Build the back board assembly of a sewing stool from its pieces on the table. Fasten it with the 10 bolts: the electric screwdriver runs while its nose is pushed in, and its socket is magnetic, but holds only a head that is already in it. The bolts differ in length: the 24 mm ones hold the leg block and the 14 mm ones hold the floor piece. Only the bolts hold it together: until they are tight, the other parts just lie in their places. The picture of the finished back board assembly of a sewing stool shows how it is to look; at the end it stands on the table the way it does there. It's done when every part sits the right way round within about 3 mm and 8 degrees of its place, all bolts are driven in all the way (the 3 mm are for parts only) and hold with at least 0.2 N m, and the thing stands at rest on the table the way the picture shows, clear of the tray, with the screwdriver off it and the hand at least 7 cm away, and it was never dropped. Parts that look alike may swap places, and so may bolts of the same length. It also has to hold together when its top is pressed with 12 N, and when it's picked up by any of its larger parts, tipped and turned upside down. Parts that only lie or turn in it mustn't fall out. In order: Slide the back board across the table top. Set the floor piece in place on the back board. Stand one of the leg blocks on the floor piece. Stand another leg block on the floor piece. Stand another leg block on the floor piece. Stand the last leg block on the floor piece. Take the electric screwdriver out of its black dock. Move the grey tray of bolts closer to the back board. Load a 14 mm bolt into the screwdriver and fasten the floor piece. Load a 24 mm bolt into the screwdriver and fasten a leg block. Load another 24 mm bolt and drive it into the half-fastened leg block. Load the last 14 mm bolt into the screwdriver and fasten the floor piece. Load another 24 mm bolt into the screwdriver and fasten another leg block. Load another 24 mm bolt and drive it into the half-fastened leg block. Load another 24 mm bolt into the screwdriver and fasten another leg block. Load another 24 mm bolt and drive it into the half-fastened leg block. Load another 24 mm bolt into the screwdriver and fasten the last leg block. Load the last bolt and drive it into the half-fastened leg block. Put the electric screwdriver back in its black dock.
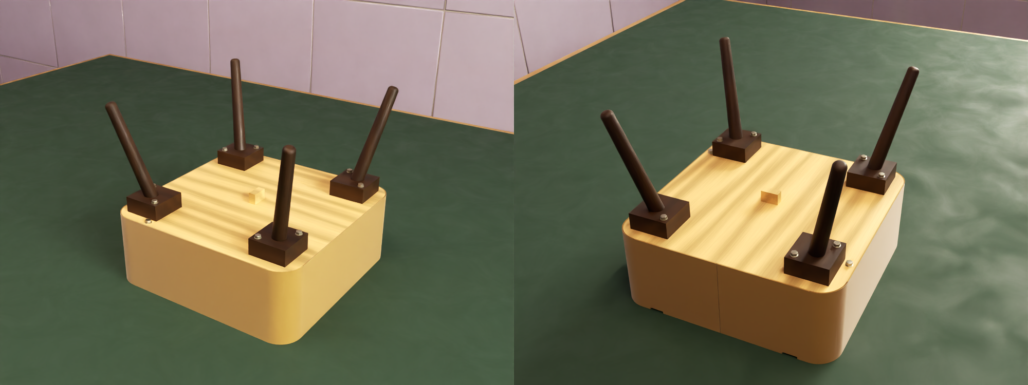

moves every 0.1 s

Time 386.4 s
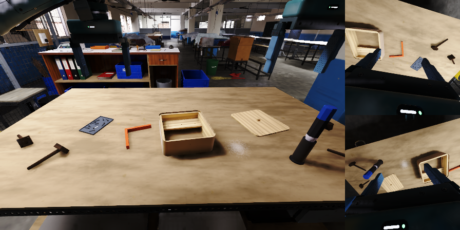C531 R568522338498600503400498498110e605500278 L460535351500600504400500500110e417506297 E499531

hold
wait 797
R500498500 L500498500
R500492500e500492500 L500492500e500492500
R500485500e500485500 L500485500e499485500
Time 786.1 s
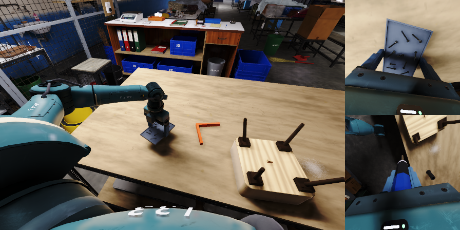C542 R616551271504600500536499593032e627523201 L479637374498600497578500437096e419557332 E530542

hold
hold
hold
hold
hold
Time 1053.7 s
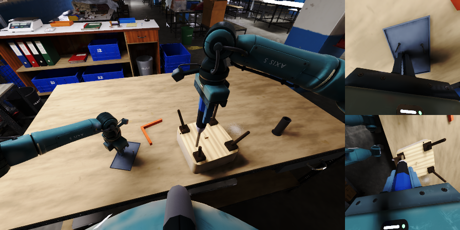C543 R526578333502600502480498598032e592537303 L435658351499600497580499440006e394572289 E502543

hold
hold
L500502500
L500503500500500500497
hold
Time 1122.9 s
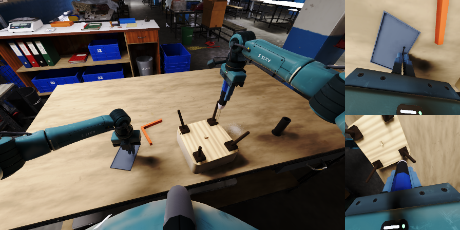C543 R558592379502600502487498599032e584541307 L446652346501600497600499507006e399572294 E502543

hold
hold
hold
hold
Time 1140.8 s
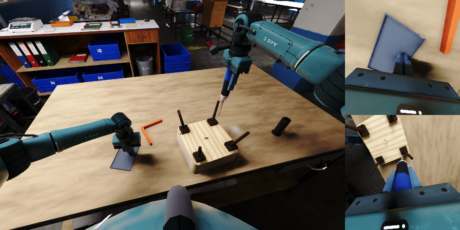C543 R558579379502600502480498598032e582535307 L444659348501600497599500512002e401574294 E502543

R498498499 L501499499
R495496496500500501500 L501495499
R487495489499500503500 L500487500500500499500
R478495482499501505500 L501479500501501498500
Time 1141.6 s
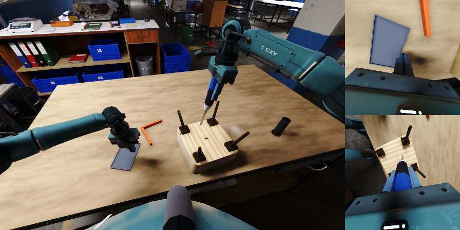C543 R537581362489599500483498599032e588540305 L451648347517599501598484489002e395570291 E502543

R456502466497501509500 L522489493511527480500
R456505467497501508500 L523491492514528480500
R455505469498502508500 L523490492517528481500
R454506467497502509500 L522490490519527481500
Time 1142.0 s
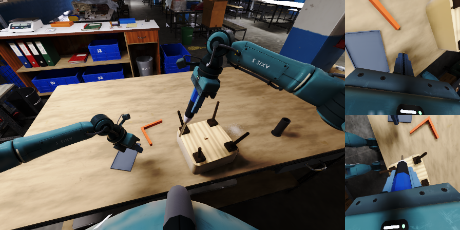C543 R517584348476597497485500599032e588544305 L466643346546588509576465445002e388571283 E502543

R458504469497501508500 L522490489520525482500
R464503474498501507500 L522489490523524482500
R474502482499501506500 L522489491525522482500
R484501488499500504500 L521489491527520483500
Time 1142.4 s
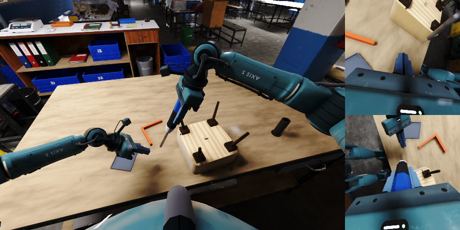C543 R503586338467594494487501599032e586549306 L479636344572567516543475413002e384574275 E502543

R492500494 L519489491526518485500
R497500498 L517489492524515487500
L513491494519510490500
L508495496512506493500
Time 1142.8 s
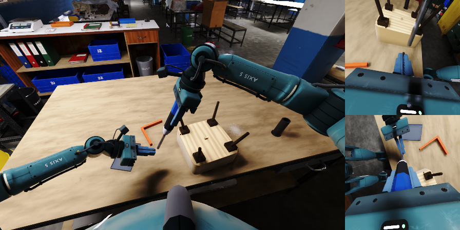C543 R501587337466594494486502599032e585549306 L487628341586548520523499403002e385582268 E502543

L505497497507503496500
L502499499
hold
hold
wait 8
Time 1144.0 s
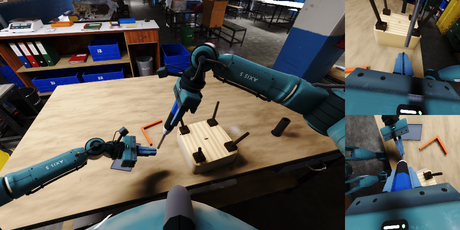C543 R502587337466594494486502599032e585549306 L488627340587545520522502402002e386584267 E502543

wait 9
L501499500
L504496500
L506494500
L504494500
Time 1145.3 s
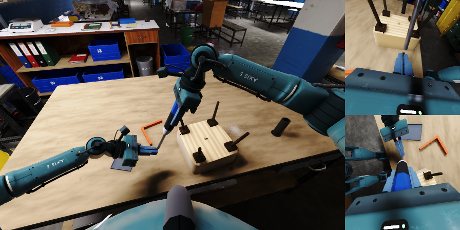C543 R502587337466594494486502599032e585549306 L490626340587545520521502402002e386584268 E502543

L502494500
L501495500
L502496500
L502496500
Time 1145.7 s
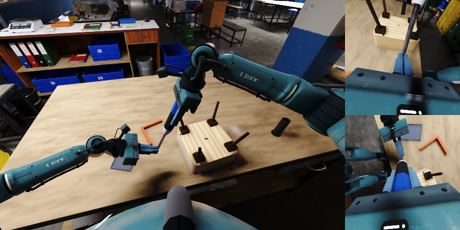C543 R502587337466594494487502599032e585549306 L491623340587545520521502402002e386583268 E502543

L502495500
L502495500
L503494500
hold
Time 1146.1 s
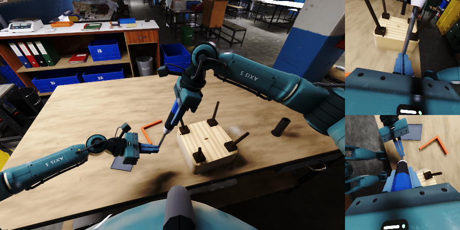C543 R502586337467594494486502599032e585549306 L491622340587546520522502402002e385582269 E502543

L502496501
L502496501
L502496501
R499502499 L502495501
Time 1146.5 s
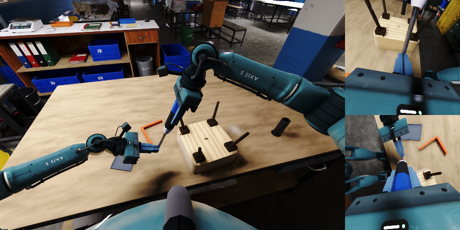C543 R502586337467594494487502599032e585549306 L491622340586546520522502402002e385582269 E502543

L501495500
L501495500
hold
hold
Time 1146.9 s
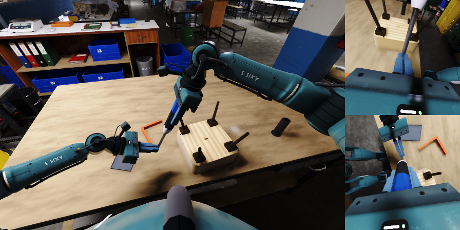C543 R502586337466594494486502599032e585549306 L491622340587546520521502402002e385581269 E502543

L503498500500500499500
L500502500
L499503499
L500501499501500499497
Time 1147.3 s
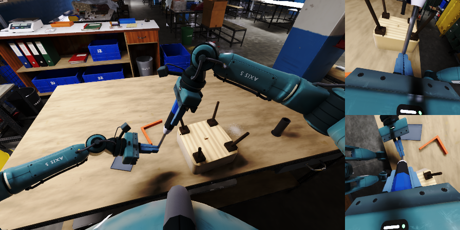C543 R502586337466594494486502599032e585549306 L491623340587546520521502402001e385582269 E502543

L500500500
hold
hold
hold
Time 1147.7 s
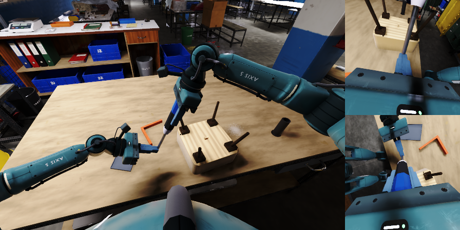C543 R502586337466594494487502599032e585549306 L491623340587546520521502402000e385582269 E502543

hold
hold
hold
hold
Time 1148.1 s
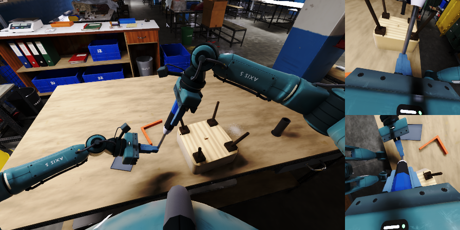C543 R502586337466594494486502599032e585549306 L491623340587546520521502402000e385582269 E502543

hold
hold
hold
hold
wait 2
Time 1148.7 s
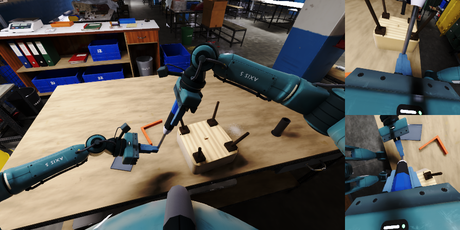C543 R502586337466594494486502599032e585549306 L491623340587546520521502402000e385582269 E502543

hold
hold
hold
hold
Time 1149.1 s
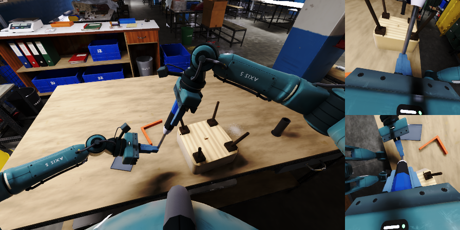C543 R502586337466594494487502599032e585549306 L491623340587546520521502402000e385582269 E502543

hold
hold
hold
hold
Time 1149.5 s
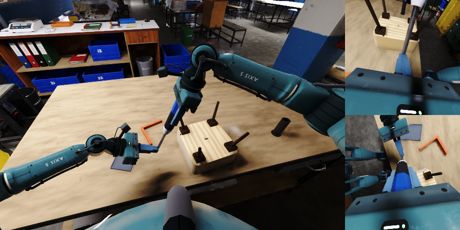C543 R502586337466594494487501599032e585549306 L491623340587546520521502402000e385582269 E502543

hold
hold
hold
hold
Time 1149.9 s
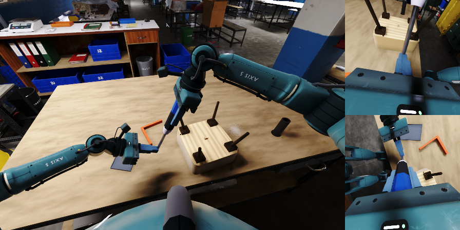C543 R502586337466594494486502599032e585549306 L491623340587546520521502402000e385582269 E502543

hold
hold
hold
hold
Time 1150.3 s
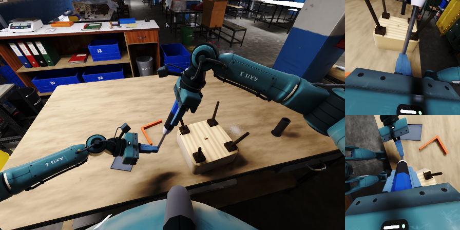C543 R502586337466594494486502599032e585549306 L491623340587546520521502402000e385582269 E502543

hold
hold
hold
hold
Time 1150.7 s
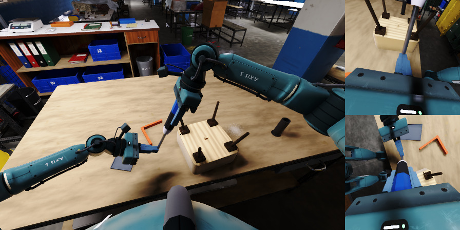C543 R502586337466594494486502599032e585549306 L491623340587546520521502402000e385582269 E502543

hold
L501500500500500500514
L501500500500500499509
hold
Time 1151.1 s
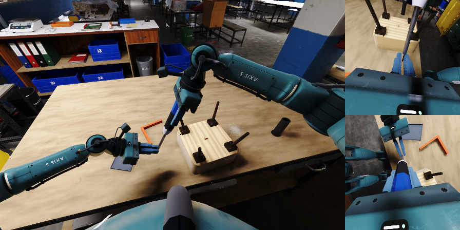C543 R502586337467594493486502599032e585549306 L491623340587545520521502402008e386582269 E502543

hold
hold
L499500499
L497500499
L493499498500500501500
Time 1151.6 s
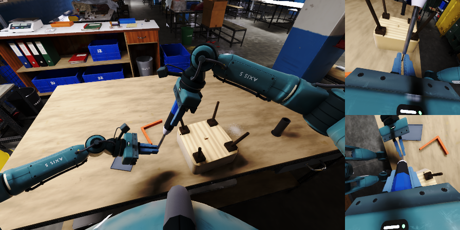C543 R502587337466594494486502599032e585549306 L490623340587545520521502402008e385582268 E502543

R503499502 L487496497499500503500
R507497506500500499500 L481492496498500506500
R514496513501500497500 L475486496497500510532
R522496522501500495500 L469479497495500515500
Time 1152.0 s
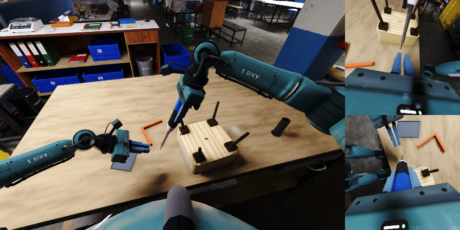C543 R506586341470595494486501599032e585548306 L481619339581556518521501402013e380575267 E502543

R530497529502501494500 L465475497494499519500
R535497534502500493500 L463472497494499522500
R537497535502500492500 L462471496493499523500
R536495536502500491500 L460469497493498523500
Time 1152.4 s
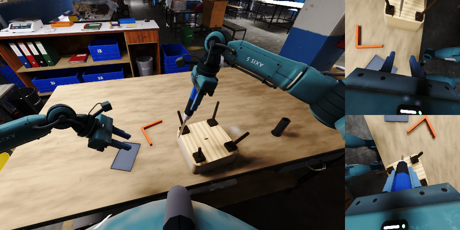C543 R522585356480598497487501599032e585544306 L463609337558580513523499403040e373559267 E502543

R536495536502500491500 L459469497493499523500
R538495536503500492500 L459469497493499523500
R539496536503500492500 L459469498494499523500
R538496535503500491500 L460468498494499523500
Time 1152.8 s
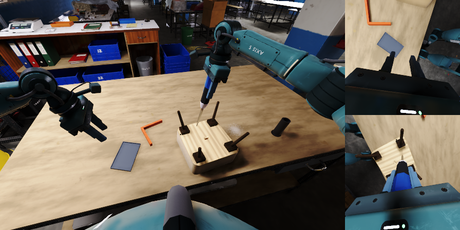C543 R539583372493600500487499599032e581539308 L443597336527596506526499404040e372551270 E502543

R532496531502500492500 L463469497494499522500
R525498526502500494500 L467472497494499520500
R518501519502500496500 L473477498495499516500
R510502511501500497500 L482485498497500511500
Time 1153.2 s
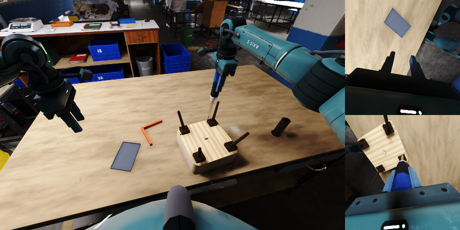C543 R549583382501600502487498599032e573536310 L428587334501600500529500404040e374547275 E502543

R504501504 L490492498498500506500
R501500501 L496496499499500503500
hold
hold
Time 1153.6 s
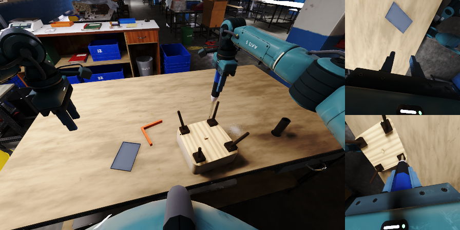C543 R549584382502600502487498599032e572536310 L426585334497600499529500404040e375546276 E502543

hold
hold
hold
hold
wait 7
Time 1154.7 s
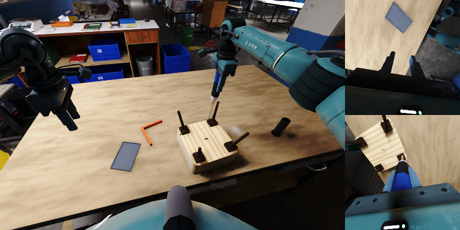C543 R549584382502600502487498599032e572536310 L426586334497600499529500404040e375546276 E502543

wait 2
R500499500
R500500500
R501502500
R501503500
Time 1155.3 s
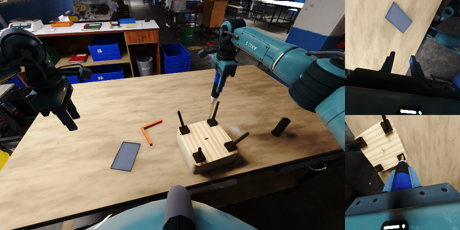C543 R550585383502600502487498599032e572536310 L426586334497600499529500404040e375546276 E502543

R500502500
R500501500
R500501500
R500501500
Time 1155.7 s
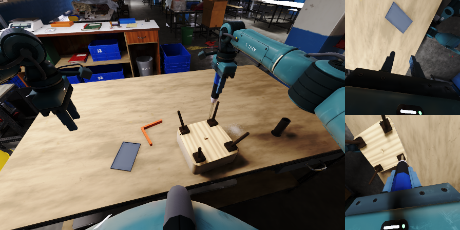C543 R550586383502600502487498599032e572537310 L426586334497600499529500404040e375546276 E502543

hold
hold
hold
hold
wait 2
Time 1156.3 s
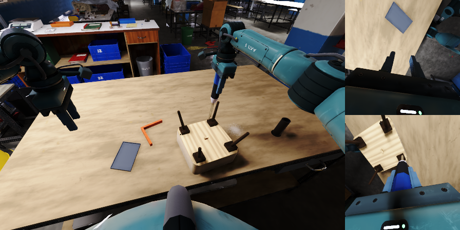C543 R550586383502600502487498599032e572537310 L426586334497600499529500404040e375546276 E502543

hold
hold
hold
hold
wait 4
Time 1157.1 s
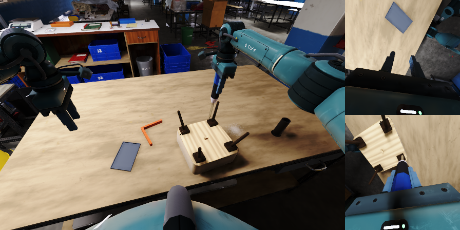C543 R550586383502600502487498599032e572537310 L426586334497600499529500404040e375546276 E502543

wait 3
R500500500
R500502499
R500503499
R501501500
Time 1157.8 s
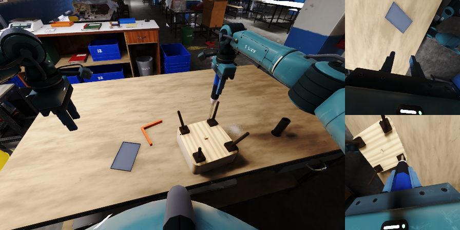C543 R550587383502600502487498599032e572537310 L426586334497600499529500404040e375546276 E502543

hold
hold
hold
R500499499
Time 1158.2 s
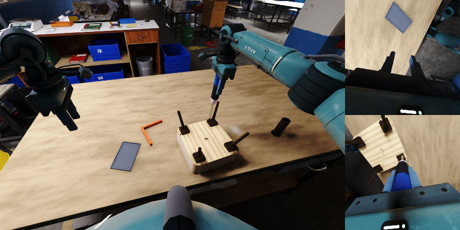C543 R550587383502600502487498599032e572537310 L426586334497600499529500404040e375546276 E502543

R499503499
R499508500
R499510500
R500510500
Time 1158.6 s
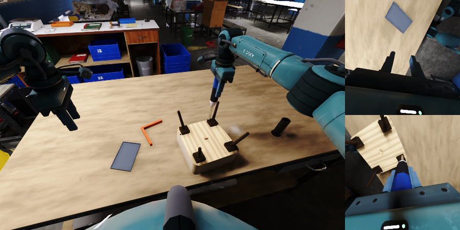C543 R550591383502600502487498599032e572539310 L426586334497600499529500404040e375546276 E502543

R500509499
R500510499
R500508500 L500501501
hold
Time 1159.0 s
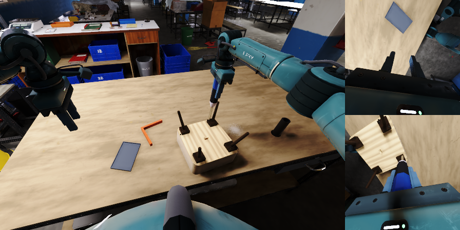C543 R550592383502600502487498599032e572540311 L426586334497600499529500404040e375546277 E502543

R500506500
hold
hold
R500506500
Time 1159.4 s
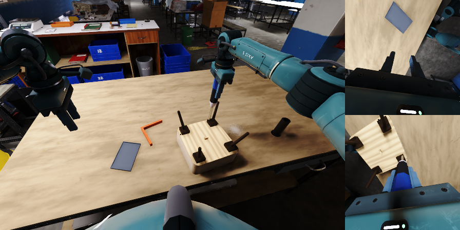C543 R550592383502600502487498599032e572540311 L426586334497600499529500404040e375546276 E502543

hold
R500506500
hold
hold
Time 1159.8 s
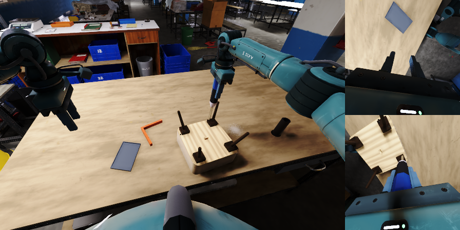C543 R550592383502600502487498599032e572540311 L426586334497600499529500404040e375546276 E502543

R500507500
hold
hold
R500506500
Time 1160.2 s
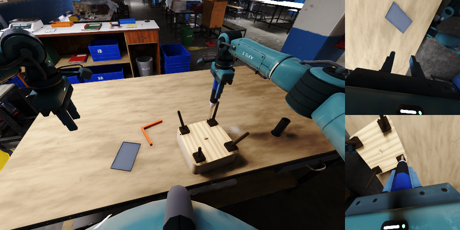C543 R550592383502600502487498599032e572540311 L426586334497600499529500404040e375546276 E502543

hold
hold
R500506500
R500507500
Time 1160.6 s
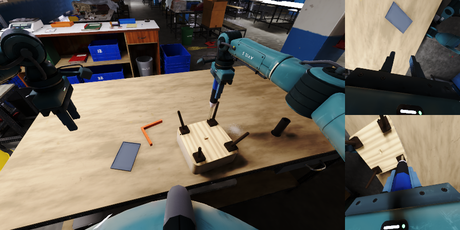C543 R550592383502600502487498599032e572540311 L426586334497600499529500404040e375546276 E502543

hold
hold
hold
hold
